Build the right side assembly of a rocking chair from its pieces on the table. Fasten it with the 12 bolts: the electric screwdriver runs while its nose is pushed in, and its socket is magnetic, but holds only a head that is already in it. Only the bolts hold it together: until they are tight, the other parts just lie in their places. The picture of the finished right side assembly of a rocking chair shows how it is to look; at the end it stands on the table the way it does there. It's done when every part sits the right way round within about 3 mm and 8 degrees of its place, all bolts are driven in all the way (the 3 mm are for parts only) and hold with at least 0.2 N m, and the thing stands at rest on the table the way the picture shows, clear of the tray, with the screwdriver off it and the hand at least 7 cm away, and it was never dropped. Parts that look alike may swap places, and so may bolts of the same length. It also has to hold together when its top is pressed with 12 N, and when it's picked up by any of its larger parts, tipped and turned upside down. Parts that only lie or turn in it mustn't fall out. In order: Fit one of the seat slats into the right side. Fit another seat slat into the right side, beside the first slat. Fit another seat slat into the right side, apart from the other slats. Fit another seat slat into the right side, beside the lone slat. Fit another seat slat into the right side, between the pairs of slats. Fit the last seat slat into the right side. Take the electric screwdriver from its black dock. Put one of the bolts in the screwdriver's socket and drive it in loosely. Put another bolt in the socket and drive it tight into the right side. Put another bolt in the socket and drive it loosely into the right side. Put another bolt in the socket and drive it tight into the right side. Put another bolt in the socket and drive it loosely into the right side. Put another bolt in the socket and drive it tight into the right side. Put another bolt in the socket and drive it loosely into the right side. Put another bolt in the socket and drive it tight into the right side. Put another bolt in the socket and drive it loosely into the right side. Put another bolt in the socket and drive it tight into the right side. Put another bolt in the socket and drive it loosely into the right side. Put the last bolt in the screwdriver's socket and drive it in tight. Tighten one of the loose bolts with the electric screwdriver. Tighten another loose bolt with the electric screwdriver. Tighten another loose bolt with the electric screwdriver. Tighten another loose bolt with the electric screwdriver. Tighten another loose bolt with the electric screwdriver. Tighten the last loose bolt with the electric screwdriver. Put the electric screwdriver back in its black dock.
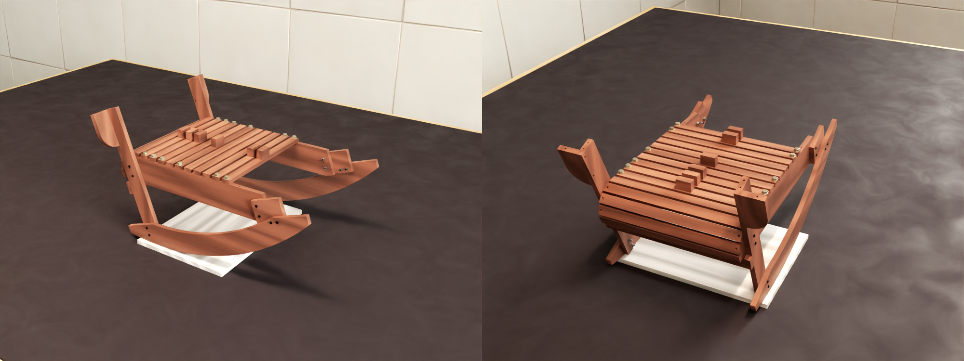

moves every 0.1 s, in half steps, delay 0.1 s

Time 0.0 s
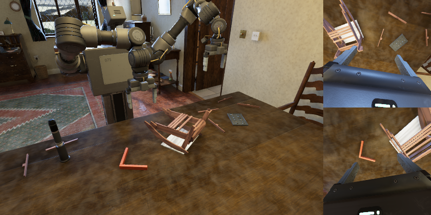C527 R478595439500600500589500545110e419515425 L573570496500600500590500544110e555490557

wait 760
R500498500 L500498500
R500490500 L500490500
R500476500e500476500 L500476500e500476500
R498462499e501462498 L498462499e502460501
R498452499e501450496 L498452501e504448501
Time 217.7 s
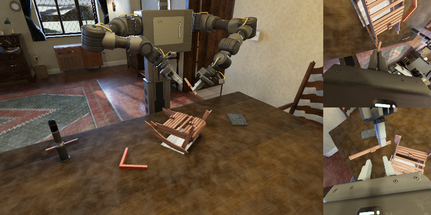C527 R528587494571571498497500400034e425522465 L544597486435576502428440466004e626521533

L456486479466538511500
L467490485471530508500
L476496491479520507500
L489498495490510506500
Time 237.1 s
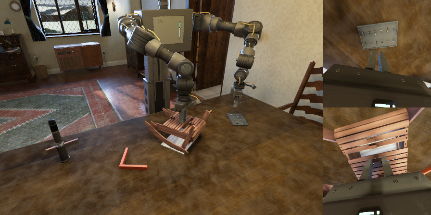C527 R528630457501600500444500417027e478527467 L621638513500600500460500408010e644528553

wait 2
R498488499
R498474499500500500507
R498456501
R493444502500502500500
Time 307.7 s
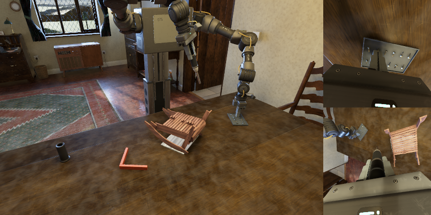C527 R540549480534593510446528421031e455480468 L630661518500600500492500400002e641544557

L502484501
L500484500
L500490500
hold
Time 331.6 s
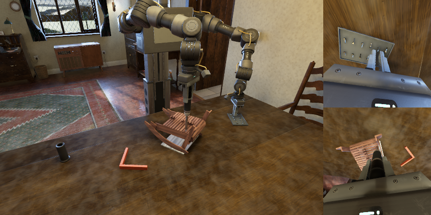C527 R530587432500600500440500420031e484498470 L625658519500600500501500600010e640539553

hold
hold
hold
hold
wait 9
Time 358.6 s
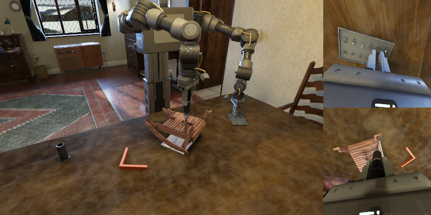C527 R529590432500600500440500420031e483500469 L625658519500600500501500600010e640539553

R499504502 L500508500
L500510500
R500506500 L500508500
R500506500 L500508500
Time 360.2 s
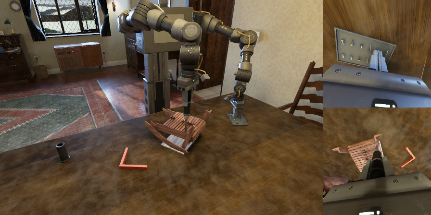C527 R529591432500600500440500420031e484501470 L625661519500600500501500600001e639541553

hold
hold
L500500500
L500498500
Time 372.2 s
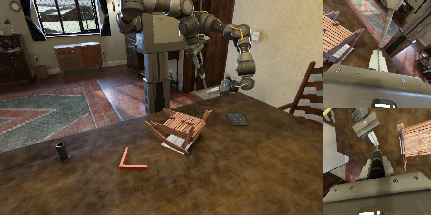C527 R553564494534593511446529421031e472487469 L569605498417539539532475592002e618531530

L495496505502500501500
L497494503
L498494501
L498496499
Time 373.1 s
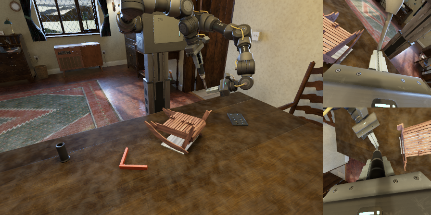C527 R553564494534593511446529421031e472487469 L567604499416539537530475592002e620531532

L501496502485462496500
L502496501486460498500
L501496498486460498500
L499496498486460498500
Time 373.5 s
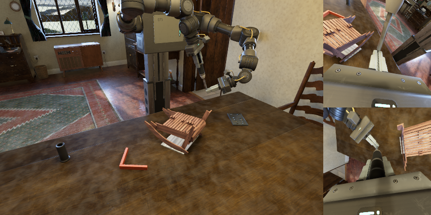C527 R553564494534593511446529421031e472487469 L567604499411544511505484599002e638537549

L499496498484460498500
L500496500484460498500
L502496501484462498500
L500496500486462498500
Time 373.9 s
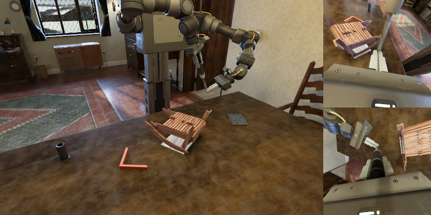C527 R553564494534593511446529421031e471487469 L567604498414547481476495597002e647543567

L498498499486462498500
L498498501484462498500
L499498502484462498500
L499496502484462498500
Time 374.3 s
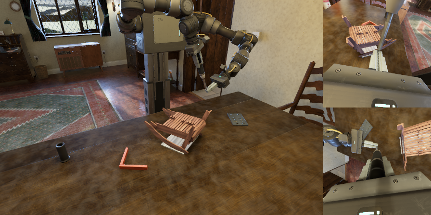C527 R553564494534593511446529421031e472487469 L567604498424546454451505587002e651549580

L498496501484462498500
L498498499484462498500
L496498499485462496500
L498498499488470497500
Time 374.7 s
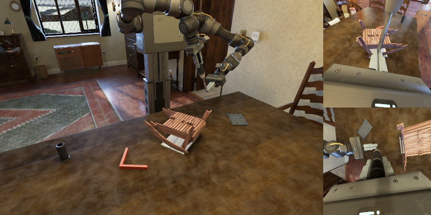C527 R553564494534593511446529421031e472486469 L567604498440542431430515570002e650556590

L496496501
hold
hold
hold
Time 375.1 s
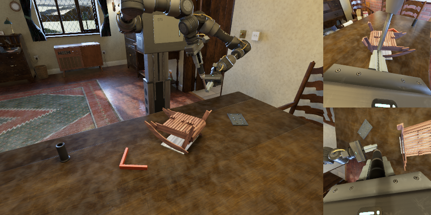C527 R553564494534593511446529421031e472486469 L567604499451539422421519559002e648561593

hold
hold
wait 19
L498496499501510502500
L498498499507526504500
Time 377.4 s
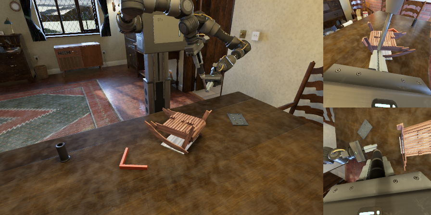C527 R553564494534593511446529421031e472486469 L567604498451539422421519559002e648561593

L498498499512536503500
L499498502513540504500
L499498504515538504500
L499498502515538506500
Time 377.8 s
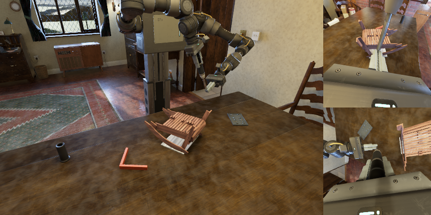C527 R553564494535593510446529421031e471486469 L567604498437542434433514573002e651554588

L498498501513538506500
L498498499513540506500
L498498499513540504500
R500500500500500500500 L498498499513538504500
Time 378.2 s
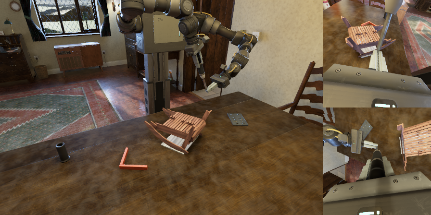C527 R553564494534593510446529421031e472486469 L567604499419545462458502591002e650548578

L499502502516538502500
L499500502515538504500
L499500502513538504500
L499502502513538504500
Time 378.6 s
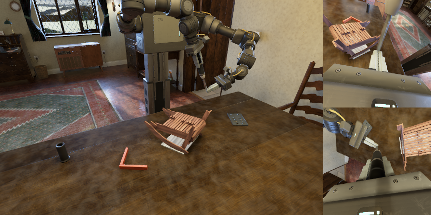C527 R553564494534593510446528421031e472486469 L567604499411545491485491598001e645543563

L499502502513538504500
L499502502515538504500
L499500502514538502500
L499500502514538502500
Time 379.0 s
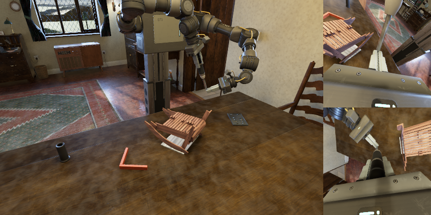C527 R553564494534593510446529421031e472487469 L567604499411541519512481597001e633536544

L498500501510530501500
L498500501
hold
L501500504
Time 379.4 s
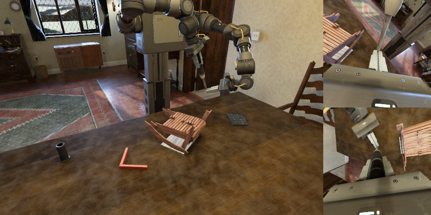C527 R553564494534593511446529421031e472487469 L567603499416538539531475592002e618531530

hold
hold
hold
hold
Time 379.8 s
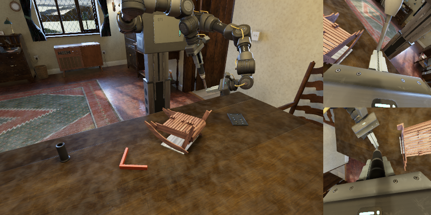C527 R553564494534593511446529421031e472487469 L567603499416538539531475592002e618531530

hold
hold
hold
R500498500
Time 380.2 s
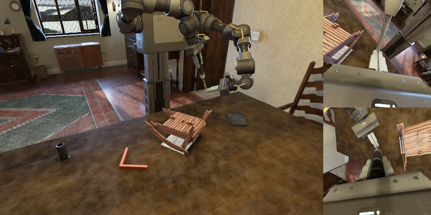C527 R553564494534593511446529421031e472487469 L567603499416538539531475592002e618531530

hold
hold
hold
hold
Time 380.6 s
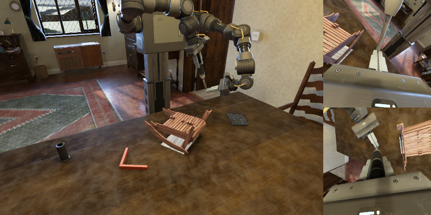C527 R553564494534593511446529421031e472487469 L567603499416538539531475592002e618531530

hold
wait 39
L498500499500502500514
L498500499500502500508
L499500502500500500500
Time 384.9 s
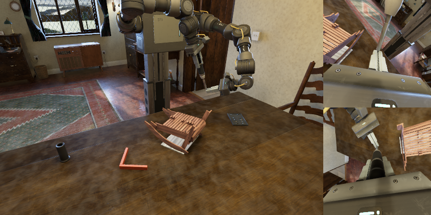C527 R553564494534593511446529421031e472487469 L567603499416538539531475592002e618531530

L499500502
hold
hold
L505500497
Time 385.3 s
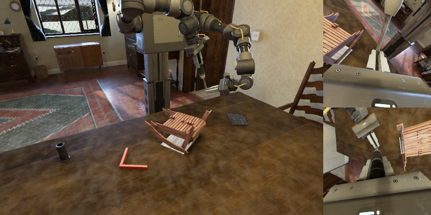C527 R553564494534593510446529421031e472487469 L567604499416538539532475591010e618531530

L521500493
R499496498 L540508490497500495500e501492498
R496488491499500504500 L564528495491500481500
R494486478498500508500 L582550504484500467500
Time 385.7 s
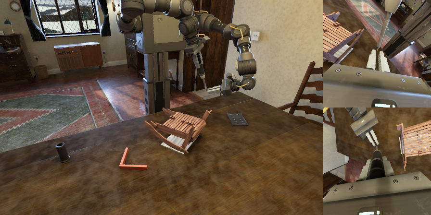C527 R553564494534593510446529421031e472486469 L571604498417539539531475592010e617531530

R495496451495500517500 L587566514478500454500
R496510426492500527500 L590576519473500447500
R498518412489500532500e566478533 L592576520473500442500
R500522411487500532500 L596576521473500442500
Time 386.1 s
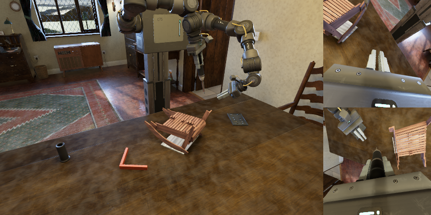C527 R552563487525596509443522420031e477483471 L586615499429563533526479594010e624525533

R501526423490502528500 L594576520473502442500
R498532439492502523500 L593576518473502442500e531502530
R495544457494500513500 L593576518473500441500
R495552472 L588574519474500443500e528532533
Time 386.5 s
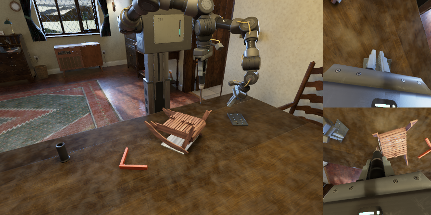C527 R552569469502600502440503420031e491483478 L607633503465592516519490598010e632522539

R497558489 L572572516478500452500
R499554498 L553570513485500465500
R502542501 L529566506491500481500
R499532502 L512562503
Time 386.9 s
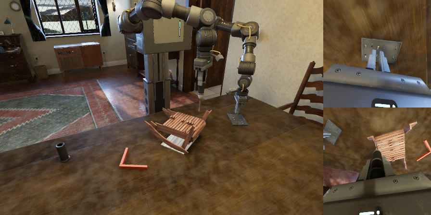C527 R551581465500600500441501420031e494490477 L623648507497600501518499598010e635530544

R499524502 L501546502
R498516501 L498528501
hold
L498504501
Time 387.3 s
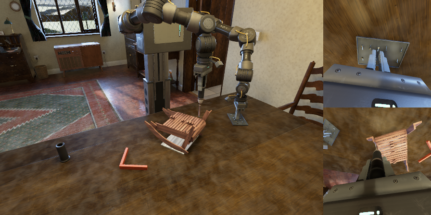C527 R552587465500600500441501420031e495494476 L624658507500600500518500598010e632537543

hold
hold
hold
R500498500
L500498500
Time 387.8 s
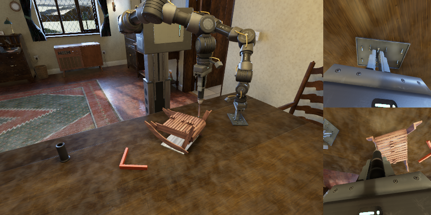C527 R551587465500600500440501420031e495494476 L624658507500600500518500598010e632538543

R500498500499500502500
hold
hold
hold
hold
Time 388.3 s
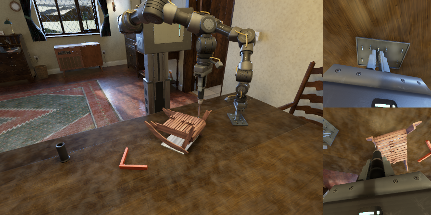C527 R552587465499600500440500420031e496495477 L624658507500600500518500598010e632538543

hold
hold
hold
hold
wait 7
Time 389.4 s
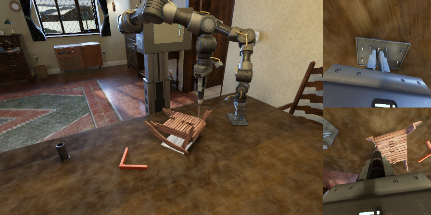C527 R552587465500600500440500420031e496495477 L624658507500600500518500598010e632538543

hold
hold
hold
hold
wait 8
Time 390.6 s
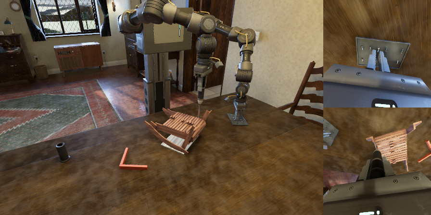C527 R552587465500600500440500420031e496495477 L624658507500600500518500598010e632538543

hold
hold
hold
hold
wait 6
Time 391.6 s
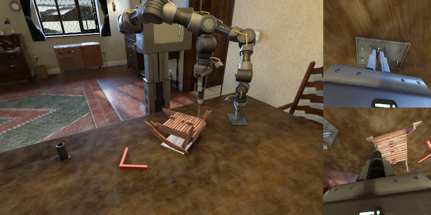C527 R552587465500600500440500420031e496495477 L624658507500600500518500598010e632538543

hold
hold
hold
hold
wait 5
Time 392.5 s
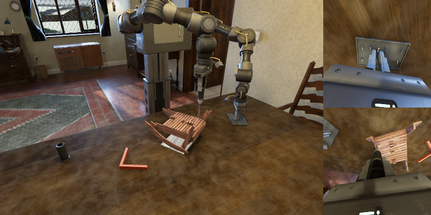C527 R552587465500600500440500420031e496495477 L624658507500600500518500598010e632538543

hold
hold
hold
hold
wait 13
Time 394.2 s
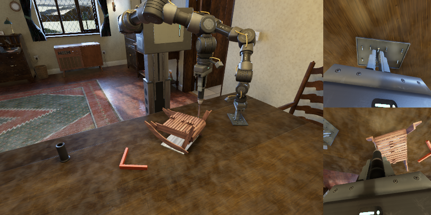C527 R552587465500600500440500420031e496495477 L624658507500600500518500598010e632538543

R499498502
R501500502
hold
R500500500
R498500499
hold
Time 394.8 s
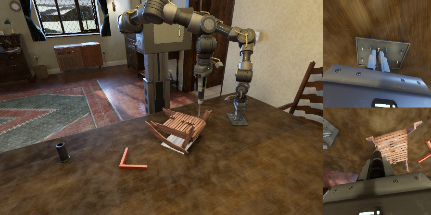C527 R552588465500600500440500420031e496495477 L624658507500600500518500598010e632538543

R499500502
hold
hold
R500498500
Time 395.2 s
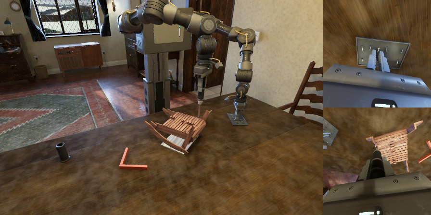C527 R552588465500600500440500420031e496495477 L624658507500600500518500598010e632538543

R500500500
hold
R498500499
R498500499
hold
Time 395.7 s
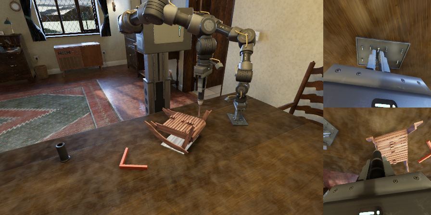C527 R552589465500600500440500420031e496496477 L624658507500600500518500598010e632538543

hold
hold
hold
hold
